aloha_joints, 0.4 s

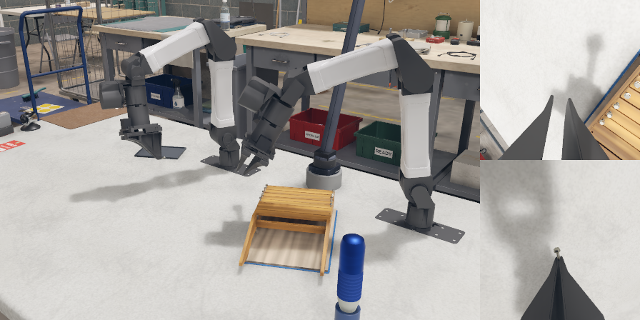R joints -26 0 112 66 72 -10, 290 -360 93, 16 26 -95, 25 92 30, 1. L joints 56 7 102 41 97 90, 282 -64 128, 38 -33 -86, -50 71 -50, 16. Camera 1151 657 618, -71 -59 -38, -64 77 -2
[0.971, 0.121, 1.782, 0.721, 1.698, 1.578, 0.21, -0.448, -0.002, 1.957, 1.153, 1.257, -0.169, 0.02]

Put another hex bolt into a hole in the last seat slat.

[1.048, 0.001, 1.979, 0.388, 1.756, 1.458, 0.21, -0.223, -0.021, 1.954, 1.161, 1.165, 0.314, 0.00]
